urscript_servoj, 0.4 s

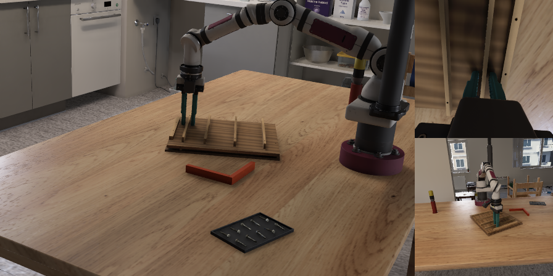R joints -9 65 54 -20 71 -126, 539 83 34, 1 0 -100, 90 43 0, 17. Camera -309 1556 567, 44 -84 -32, -87 -49 6
servoj([-0.1540, 1.1389, 0.9442, -0.3443, 1.2343, -2.2044])
rq_move(201)

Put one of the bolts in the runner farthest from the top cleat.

servoj([-0.1583, 1.1072, 0.9357, -0.3616, 1.2881, -2.2104])
